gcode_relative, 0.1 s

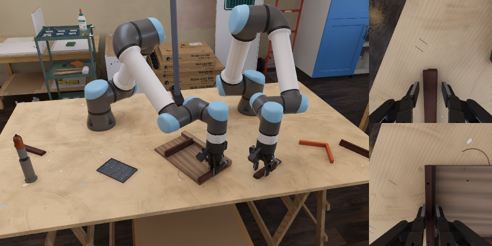R 560 50 799, 0 0 -100, -87 -49 0, 15. L 599 245 798, -1 0 -100, -87 -49 0, 45. Camera 1469 -268 1615, -83 18 -53, 20 98 1

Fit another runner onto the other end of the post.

T1 G91 G1 X0.0 Y-0.1 Z0.0 A0.0 B0.0 C0.0 S0.0
T2 G91 G1 X0.1 Y-0.2 Z-2.8
